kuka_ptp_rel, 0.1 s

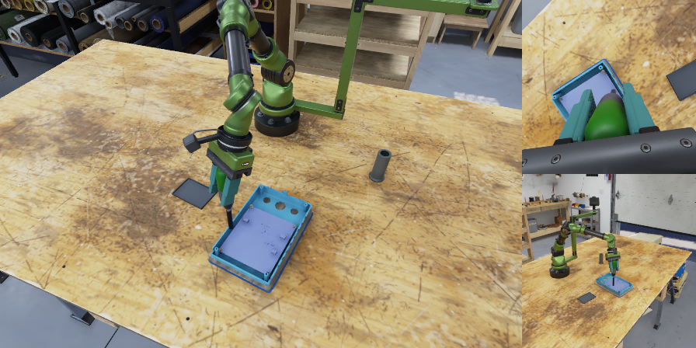R joints 19 36 46 80 -66 77 -138, 534 52 956, 30 -16 -94, -50 -87 -1, 37. Camera 924 304 1481, -65 -26 -72, -36 93 -2

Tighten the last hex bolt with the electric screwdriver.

PTP_REL {A1 1.93, A2 -3.22, A3 1.34, A4 4.79, A5 1.92, A6 -2.02, A7 1.91}
GRIP(27.5)
